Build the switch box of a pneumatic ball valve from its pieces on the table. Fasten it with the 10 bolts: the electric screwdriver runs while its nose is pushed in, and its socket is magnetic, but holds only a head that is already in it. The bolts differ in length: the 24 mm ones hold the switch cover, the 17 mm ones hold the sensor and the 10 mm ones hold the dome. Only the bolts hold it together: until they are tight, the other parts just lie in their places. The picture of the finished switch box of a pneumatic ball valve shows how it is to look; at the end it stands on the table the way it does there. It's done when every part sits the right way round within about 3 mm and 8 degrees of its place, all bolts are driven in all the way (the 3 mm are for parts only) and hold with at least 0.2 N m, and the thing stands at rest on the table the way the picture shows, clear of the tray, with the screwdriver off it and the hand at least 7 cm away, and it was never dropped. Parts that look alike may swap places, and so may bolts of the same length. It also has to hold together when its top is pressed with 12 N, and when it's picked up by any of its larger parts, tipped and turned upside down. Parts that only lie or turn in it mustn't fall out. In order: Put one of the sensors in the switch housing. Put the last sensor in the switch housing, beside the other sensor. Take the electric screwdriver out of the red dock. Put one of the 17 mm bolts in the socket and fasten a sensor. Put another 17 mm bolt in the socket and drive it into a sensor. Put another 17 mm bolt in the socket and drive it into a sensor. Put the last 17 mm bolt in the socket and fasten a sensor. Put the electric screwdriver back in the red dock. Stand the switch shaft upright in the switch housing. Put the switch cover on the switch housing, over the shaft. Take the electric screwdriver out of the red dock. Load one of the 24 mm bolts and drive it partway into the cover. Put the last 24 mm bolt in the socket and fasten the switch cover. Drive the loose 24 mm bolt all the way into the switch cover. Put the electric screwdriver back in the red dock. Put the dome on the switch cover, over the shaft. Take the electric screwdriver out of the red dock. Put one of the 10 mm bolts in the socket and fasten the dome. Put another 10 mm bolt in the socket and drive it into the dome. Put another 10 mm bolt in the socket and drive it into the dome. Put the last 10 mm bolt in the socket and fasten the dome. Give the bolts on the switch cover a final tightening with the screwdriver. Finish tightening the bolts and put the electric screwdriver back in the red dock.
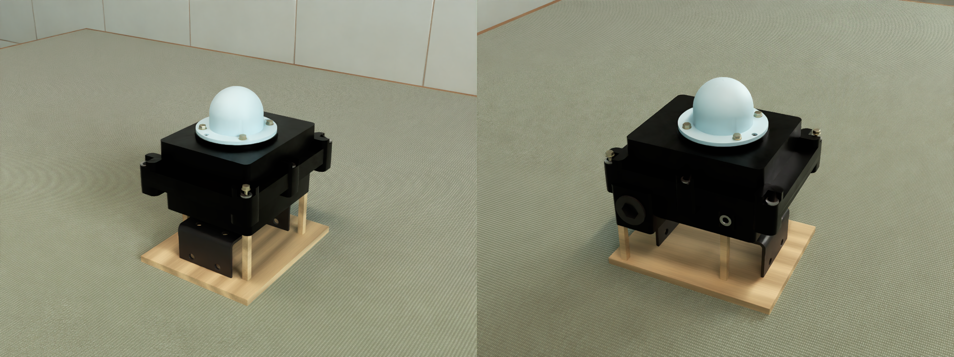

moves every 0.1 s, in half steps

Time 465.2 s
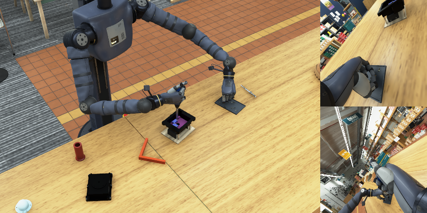C542 R524785611554489583582488445000t569593580i521537575m505529565r489528564l472540574e404815606 L586850651500600496509504599000t518459606i519446607m506455563r490457556l478458551e539783731

L498510501t500499499i500501499
Lt500501500i500499500
Lt500502500i500498500
hold
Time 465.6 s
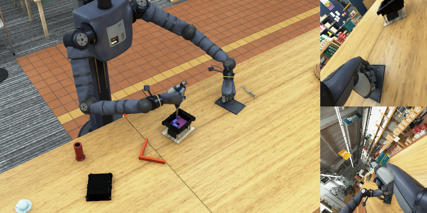C542 R524785611554489583582488445000t569593580i521537575m505529565r489528564l472540574e404815606 L586852652500600496509504599000t518460605i519445607m506455563r490457556l478458551e538784731

Li500498500m500501502r500501502l500501501
Lt500502500m500501506l500502504
Lt500502501m500502507r500502506l501502505
Lt499504501i499497501m500501507r500501504l501501503
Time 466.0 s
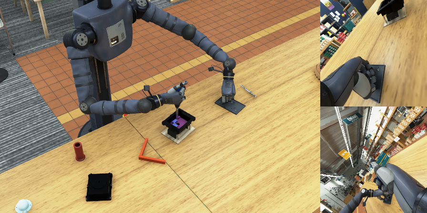C542 R524785611554489583582488445000t569593580i521537575m505529565r489528564l472540574e404815606 L586852652500600496509504599000t518462606i519444607m506456568r490459559l478460555e538784731

Lm500500506l501500502
Lm500500502r500500502l500500502
L500492500m500500502
L500482500r500500502l500500502
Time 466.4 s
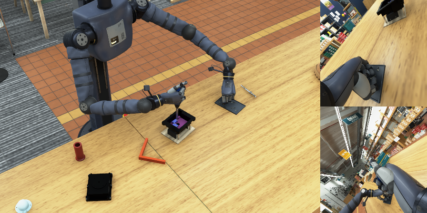C542 R524785611554489583582488445000t569593580i521537575m505529565r489528564l472540574e404815606 L586851651500600496509504599001t517465606i518441608m506457572r490459563l478460557e538784731

L501484502r500500502
Lr500500502
L500498500m500499501l501500501
Lr500501501
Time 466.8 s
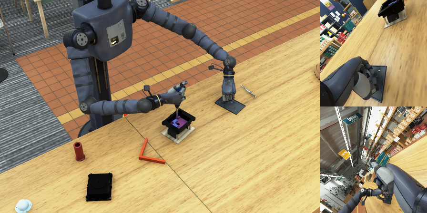C542 R524785611554489583582488445000t569593580i521537575m505529565r489528564l472540574e404815606 L586849652500600496509504599002t517465607i518441608m507457574r490459565l479460559e539783732

Ll500501501
hold
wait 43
L498492501499496498500
L498486501497490499500
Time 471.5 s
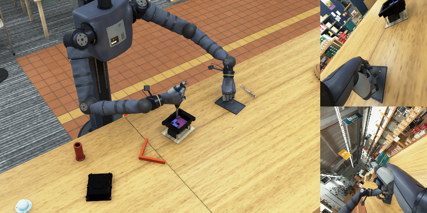C542 R524785610554489583582488445000t569593580i521537575m505529565r489528564l472540574e404815606 L586848651500600496507504600002t517465607i518441608m507456574r490460566l478461560e539783733

L499490503495482498500e504494536
L499496503491474495500
L497498504488468494500
L497498504487466495500
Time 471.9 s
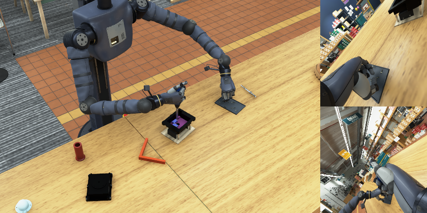C542 R524785611554489583582488445000t569593580i521537575m505529565r489528564l472540574e404815606 L586847652505599489487511599002t517465607i518441608m507456574r490460566l478461560e539782742

L496498502487466495500
L495498503488466494500
L495498503488466494500
L496498502487464495500
